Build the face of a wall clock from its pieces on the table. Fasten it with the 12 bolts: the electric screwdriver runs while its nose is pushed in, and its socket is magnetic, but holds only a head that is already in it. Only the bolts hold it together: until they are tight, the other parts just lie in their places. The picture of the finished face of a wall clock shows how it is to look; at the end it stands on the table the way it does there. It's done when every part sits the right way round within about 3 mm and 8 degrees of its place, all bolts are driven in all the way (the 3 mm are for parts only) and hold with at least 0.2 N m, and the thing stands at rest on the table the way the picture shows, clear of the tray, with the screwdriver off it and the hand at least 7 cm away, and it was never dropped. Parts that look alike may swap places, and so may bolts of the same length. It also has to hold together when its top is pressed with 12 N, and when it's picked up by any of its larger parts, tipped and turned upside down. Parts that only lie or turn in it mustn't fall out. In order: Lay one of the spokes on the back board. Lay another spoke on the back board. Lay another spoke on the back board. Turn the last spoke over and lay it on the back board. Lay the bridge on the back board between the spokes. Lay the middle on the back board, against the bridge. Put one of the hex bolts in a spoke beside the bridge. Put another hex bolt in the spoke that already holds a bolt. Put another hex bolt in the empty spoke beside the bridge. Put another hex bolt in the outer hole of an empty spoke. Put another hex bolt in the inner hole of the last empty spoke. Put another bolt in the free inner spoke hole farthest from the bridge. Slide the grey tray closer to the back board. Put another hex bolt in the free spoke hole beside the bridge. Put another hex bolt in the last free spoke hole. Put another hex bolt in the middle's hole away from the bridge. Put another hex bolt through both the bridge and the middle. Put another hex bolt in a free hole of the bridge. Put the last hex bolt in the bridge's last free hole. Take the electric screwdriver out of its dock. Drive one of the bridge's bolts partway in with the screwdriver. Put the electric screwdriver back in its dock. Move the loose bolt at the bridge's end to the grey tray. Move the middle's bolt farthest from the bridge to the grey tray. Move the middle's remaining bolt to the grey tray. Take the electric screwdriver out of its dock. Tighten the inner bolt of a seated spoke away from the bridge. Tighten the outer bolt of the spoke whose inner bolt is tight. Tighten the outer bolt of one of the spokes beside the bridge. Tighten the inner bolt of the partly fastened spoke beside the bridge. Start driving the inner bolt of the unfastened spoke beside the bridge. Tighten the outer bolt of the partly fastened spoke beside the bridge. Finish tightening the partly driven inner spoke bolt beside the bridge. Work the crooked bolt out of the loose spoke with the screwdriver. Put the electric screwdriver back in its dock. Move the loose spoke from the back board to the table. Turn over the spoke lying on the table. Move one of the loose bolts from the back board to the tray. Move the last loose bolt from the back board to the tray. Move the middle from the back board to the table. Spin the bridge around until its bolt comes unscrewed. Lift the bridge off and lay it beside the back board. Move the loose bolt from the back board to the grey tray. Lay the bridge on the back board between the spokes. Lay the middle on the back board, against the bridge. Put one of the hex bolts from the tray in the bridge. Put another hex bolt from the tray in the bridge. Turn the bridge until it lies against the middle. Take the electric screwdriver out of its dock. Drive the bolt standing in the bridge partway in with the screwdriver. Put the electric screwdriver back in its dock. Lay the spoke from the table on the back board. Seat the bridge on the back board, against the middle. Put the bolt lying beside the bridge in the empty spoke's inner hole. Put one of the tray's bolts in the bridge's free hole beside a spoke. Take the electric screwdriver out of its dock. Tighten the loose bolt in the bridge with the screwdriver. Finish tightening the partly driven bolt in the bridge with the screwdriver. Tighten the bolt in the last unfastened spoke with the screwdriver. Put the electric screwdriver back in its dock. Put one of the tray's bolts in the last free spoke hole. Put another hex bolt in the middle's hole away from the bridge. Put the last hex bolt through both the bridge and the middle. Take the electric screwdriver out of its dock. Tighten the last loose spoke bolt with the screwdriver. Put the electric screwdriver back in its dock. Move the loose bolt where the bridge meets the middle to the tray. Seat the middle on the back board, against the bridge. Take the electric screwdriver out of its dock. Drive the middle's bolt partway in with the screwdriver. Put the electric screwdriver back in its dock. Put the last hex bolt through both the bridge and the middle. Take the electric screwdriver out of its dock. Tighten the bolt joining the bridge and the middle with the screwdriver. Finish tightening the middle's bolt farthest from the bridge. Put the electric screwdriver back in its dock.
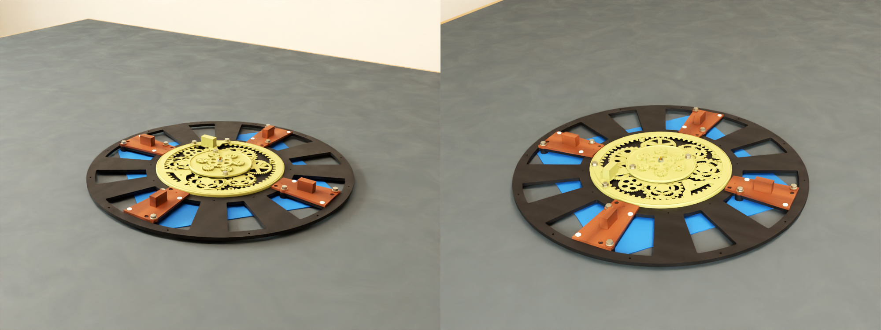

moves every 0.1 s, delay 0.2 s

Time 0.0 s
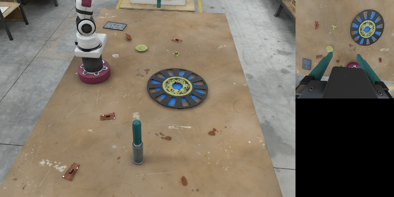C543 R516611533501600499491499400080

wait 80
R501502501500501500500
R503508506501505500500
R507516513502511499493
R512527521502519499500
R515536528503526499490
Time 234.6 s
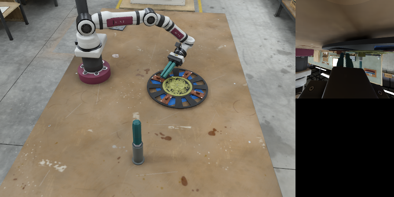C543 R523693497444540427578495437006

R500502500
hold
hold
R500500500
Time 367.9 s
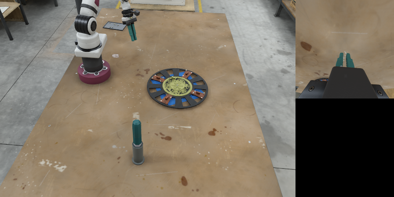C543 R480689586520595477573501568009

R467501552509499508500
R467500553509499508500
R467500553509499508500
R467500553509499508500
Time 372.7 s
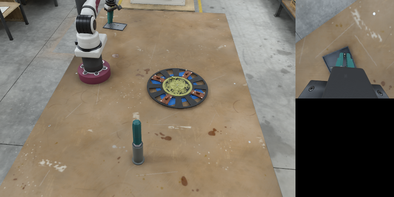C543 R434696657484597516569499572009

hold
hold
hold
hold
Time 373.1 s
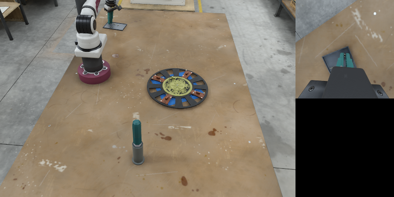C543 R434696657484597516569499573006

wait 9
R500499500
R501495499
R504492496
R511492489
R518495482499501500500
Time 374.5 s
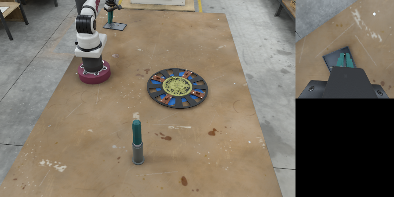C543 R435695657484597516569499573006

R523498477
R525500475
R526500475
R522502479499500499500
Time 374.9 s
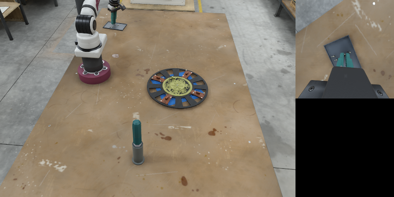C543 R443693649484597516570499572006

R514505486
R507507492
R503507497
R501505499
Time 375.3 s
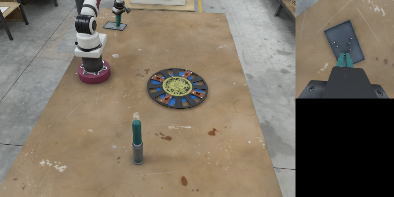C543 R450695642485598516570499572006

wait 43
R500500500500500500514
R500500500500500500504
hold
hold
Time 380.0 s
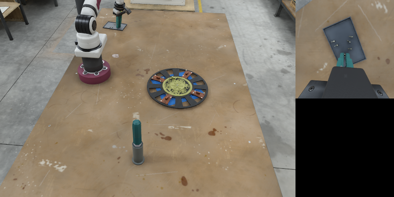C543 R451696642485598516570499572006

R500499500
R500496500
R501493498499496498500
R502491494498489495500
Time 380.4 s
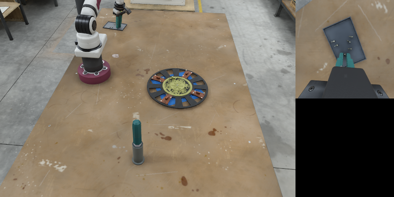C543 R451696642485598516570499572010

R504491489496481492500
R505493482494473490500
R506495482493472490500
R505496486494478492500
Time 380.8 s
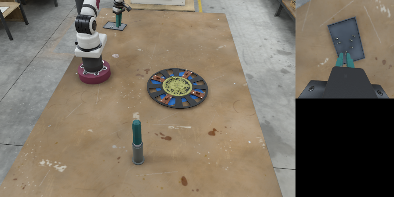C543 R452693639489599511558497581010

R503498491496486495500
hold
hold
hold
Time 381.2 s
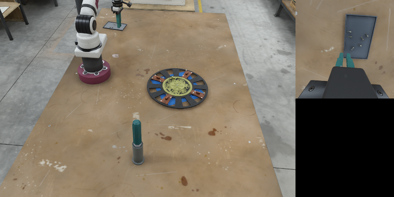C543 R453691633499600502529499596010

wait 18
R500501500
R500504500
R500508499499499500500
R500511499
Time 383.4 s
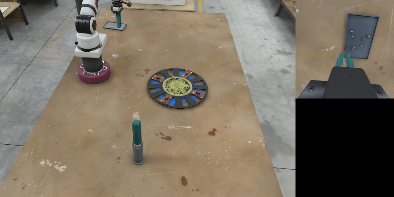C543 R453691633499600501528499596010

R500511499
R500508500
R500505500500500500490
hold
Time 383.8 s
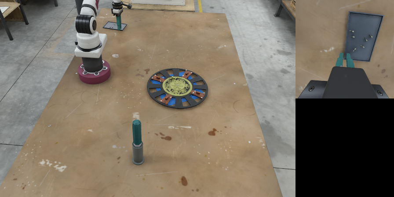C543 R453695633499600500527500596010

hold
hold
hold
hold
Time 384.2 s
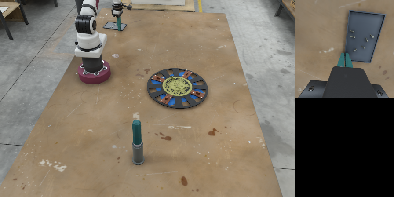C543 R453697633499600500527500596003

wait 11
R502499497500501500500
R505499492500503500500
R509499485500506500500
R513499480500508500500
R514499477500510500500
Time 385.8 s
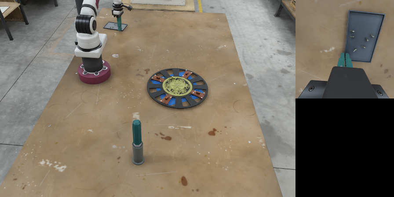C543 R455697631499600501530499595003

R515499475499510499500
R515499475499510500500
R515499475499510500500
R515499475499511500500
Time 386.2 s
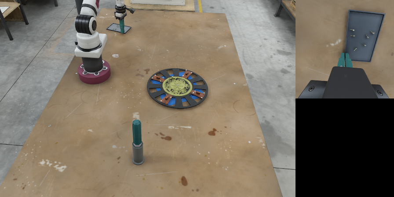C543 R460696622500600502541498591003

R515500475499511499500
R515500475499511500500
R515500474498512500500
R515499475499511500500
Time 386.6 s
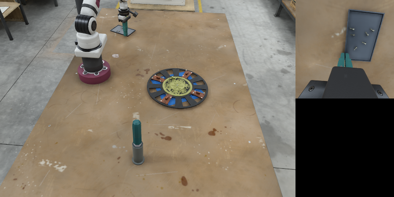C543 R466696613499600503553498585003

R515499475498512499500
R516500476500512499500
R515500476500511500500
R515499476499512500500
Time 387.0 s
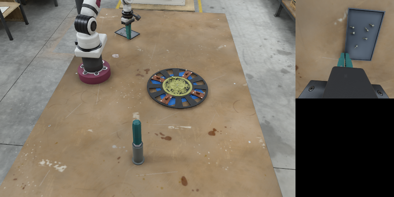C543 R472696603500600502565499576003

R515499476498512499500
R516500477500511499500
R516500476500512499500
R516500475498513499500
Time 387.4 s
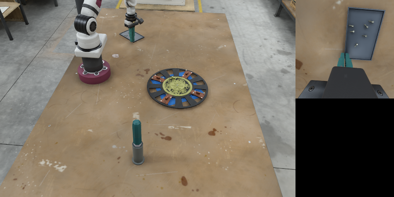C543 R478696594499600503575499566003

R516500476498513499500
R514499479499511500500
R510500484499509500500
R507500490499506499500
